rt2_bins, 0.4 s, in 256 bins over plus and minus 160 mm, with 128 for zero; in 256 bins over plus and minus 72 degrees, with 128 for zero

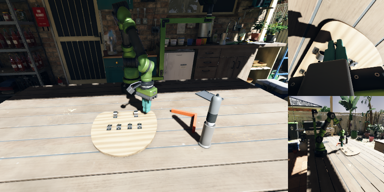R 344 76 50, 1 0 -100, 73 69 1, 6. Camera 906 29 422, -88 5 -47, 7 100 -2

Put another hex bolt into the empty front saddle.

0 131 125 113 128 128 127 246
